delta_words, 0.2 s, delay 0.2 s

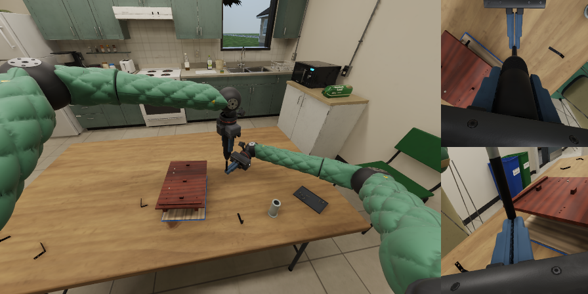R 36 564 550, -71 12 -70, -70 0 71, 2. L 30 404 544, 0 100 0, 53 0 -85, 36. Base. Camera 1491, 0 60 80, 100 0 0

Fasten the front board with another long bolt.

R near 1 tipaway 0 open 14 L right 1 up 1 tipaway 0 close 36 B500500500
